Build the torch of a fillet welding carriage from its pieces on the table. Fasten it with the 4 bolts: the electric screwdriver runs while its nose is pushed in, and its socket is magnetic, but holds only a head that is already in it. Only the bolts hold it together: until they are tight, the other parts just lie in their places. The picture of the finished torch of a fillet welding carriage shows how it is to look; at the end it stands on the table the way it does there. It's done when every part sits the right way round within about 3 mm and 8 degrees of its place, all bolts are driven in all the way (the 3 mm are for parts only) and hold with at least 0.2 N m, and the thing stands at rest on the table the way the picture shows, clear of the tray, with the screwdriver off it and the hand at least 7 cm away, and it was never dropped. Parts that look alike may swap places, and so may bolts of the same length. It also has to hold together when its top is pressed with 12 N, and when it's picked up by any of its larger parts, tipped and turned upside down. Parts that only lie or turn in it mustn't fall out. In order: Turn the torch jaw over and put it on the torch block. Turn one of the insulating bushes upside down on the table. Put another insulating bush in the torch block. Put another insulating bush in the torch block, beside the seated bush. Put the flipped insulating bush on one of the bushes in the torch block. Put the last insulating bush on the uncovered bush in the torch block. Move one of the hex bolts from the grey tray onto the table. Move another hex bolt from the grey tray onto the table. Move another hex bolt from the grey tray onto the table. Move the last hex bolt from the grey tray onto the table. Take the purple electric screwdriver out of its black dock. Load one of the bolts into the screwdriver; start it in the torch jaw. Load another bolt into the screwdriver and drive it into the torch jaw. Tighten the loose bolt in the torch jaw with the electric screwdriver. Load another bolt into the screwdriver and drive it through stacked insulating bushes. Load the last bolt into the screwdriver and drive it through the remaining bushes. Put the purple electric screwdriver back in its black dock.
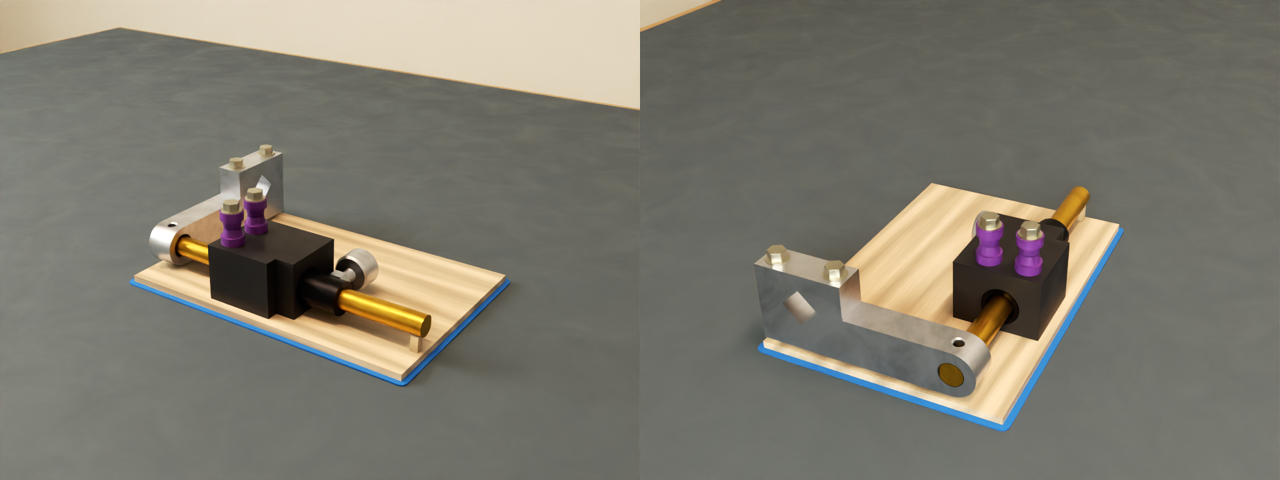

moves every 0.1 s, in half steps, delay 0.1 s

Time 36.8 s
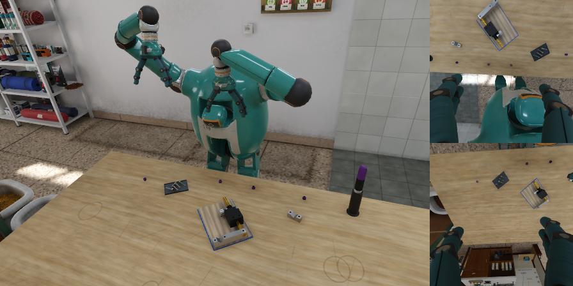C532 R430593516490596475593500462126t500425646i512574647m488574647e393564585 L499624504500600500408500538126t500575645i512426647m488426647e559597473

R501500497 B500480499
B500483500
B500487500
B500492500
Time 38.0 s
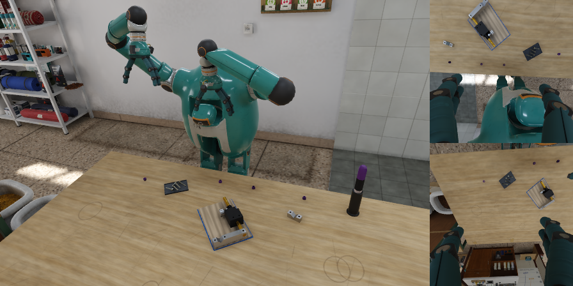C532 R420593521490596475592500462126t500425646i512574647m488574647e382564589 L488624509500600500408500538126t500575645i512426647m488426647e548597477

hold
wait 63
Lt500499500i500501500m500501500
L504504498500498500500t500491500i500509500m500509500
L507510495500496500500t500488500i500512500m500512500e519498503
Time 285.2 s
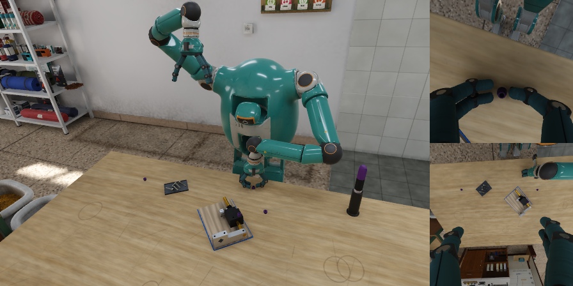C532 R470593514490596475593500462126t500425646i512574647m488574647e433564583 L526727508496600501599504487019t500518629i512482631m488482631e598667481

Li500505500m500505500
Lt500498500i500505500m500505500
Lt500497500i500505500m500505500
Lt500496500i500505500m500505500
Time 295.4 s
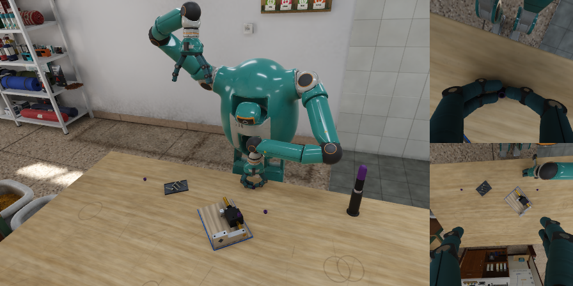C532 R470593514490596475593500462126t500425646i512574647m488574647e433564583 L526727509496600501599504487007t500515630i512493630m488488631e598667481

L496474491500496500500
L491470484500488500500
L483476468499476498500e487484490
L474484452499464498500
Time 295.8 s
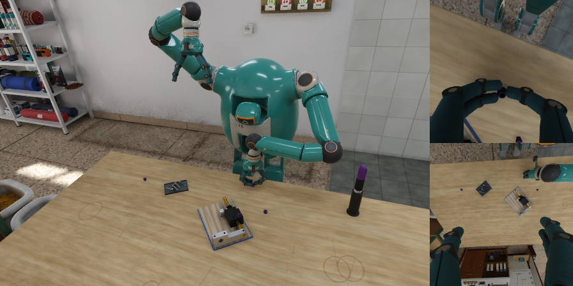C532 R470593514490596475593500462126t500425646i512574647m488574647e433564583 L524721504496600500600504496007t500515631i512493630m488488631e597663479

L466482438500454500500
L462480429500446500500
L461478421498442501500
L461480421498442501500
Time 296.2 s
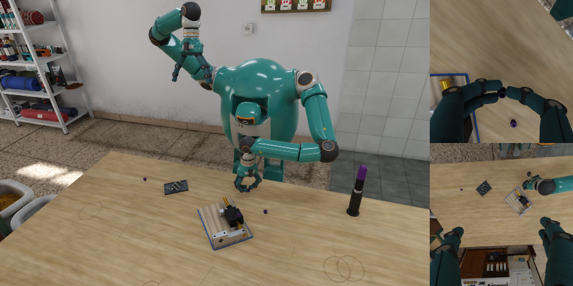C532 R470593514490596475593500462126t500425646i512574647m488574647e433564583 L516717489497600499594503535007t500515631i512493630m488488631e592662478

L459480422500442500500t500497498
L460478424500442500500
L462478423498442501500
L463478422498442501500
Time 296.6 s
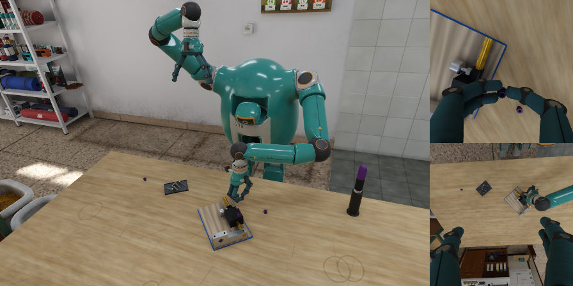C532 R470593514490596475593500462126t500425646i512574647m488574647e433564583 L508713474498600498573503568007t500515630i512493630m488488631e585660478

L464478424498444501500
L466480428498448501500
L471490441498458501500
L480502456498470501500m500504498
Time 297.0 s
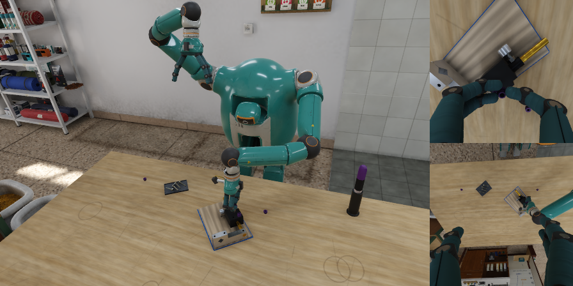C532 R470593514490596475593500462126t500425646i512574647m488574647e433564583 L500708456499600497536503593007t500515630i512493630m488488631e573655477

L487518475498484501500
L494528490498494501500
L497526499
L500518500
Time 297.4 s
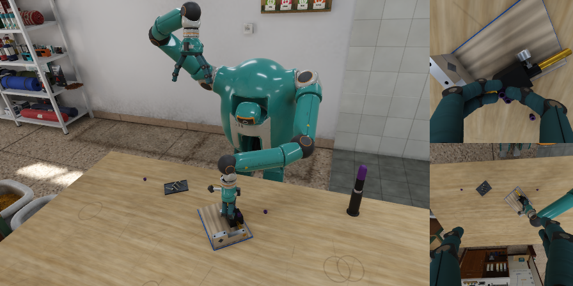C532 R470593514490596475593500462126t500425646i512574647m488574647e433564583 L498713453500600497529503596007t500515630i512493630m488488631e570656479

L500510500500500500500
hold
hold
hold
hold
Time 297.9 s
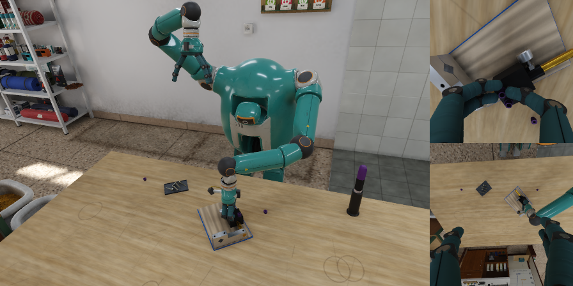C532 R470593514490596475593500462126t500425646i512574647m488574647e433564583 L498714453499600496529504596007t500515630i512493630m488488631e569656479

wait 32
Lm500504499
hold
hold
Lm500504498
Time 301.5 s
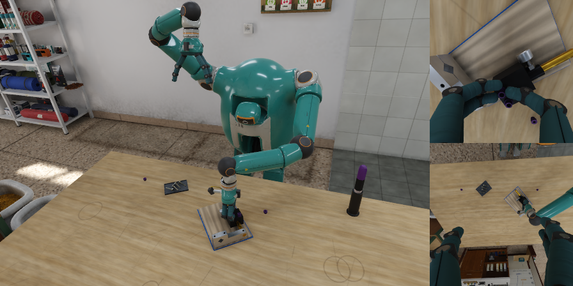C532 R470593514490596475593500462126t500425646i512574647m488574647e433564583 L498714453499600496529504596007t500515630i512493630m488488632e569657479

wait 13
Lm500504497
hold
hold
hold
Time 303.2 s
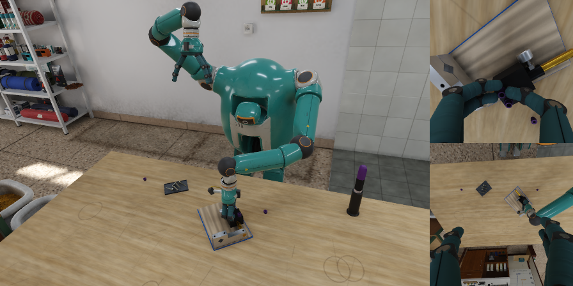C532 R470593514490596475593500462126t500425646i512574647m488574647e433564583 L498714453499600496529504596007t500515630i512493630m488488631e569657479

hold
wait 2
L502500499
L503504497
L505506496
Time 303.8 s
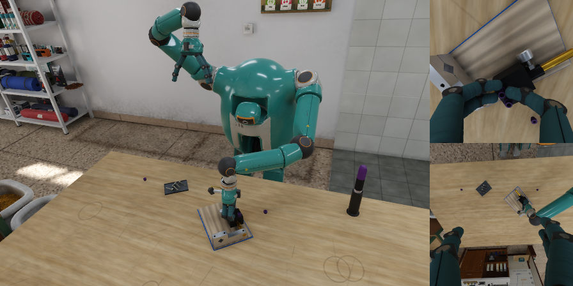C532 R470593514490596475593500462126t500425646i512574647m488574647e433564583 L498714453499600496529504596007t500515630i512493630m488488631e570657479

hold
hold
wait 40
L500502500
hold
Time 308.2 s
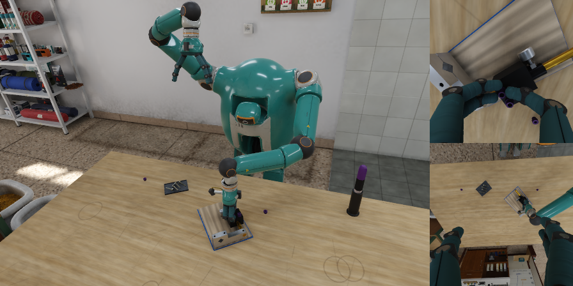C532 R470593514490596475593500462126t500425646i512574647m488574647e433564583 L499715452499600496529504596007t500515630i512493630m488488631e570657479

L500502500
L500502500
hold
L500502500
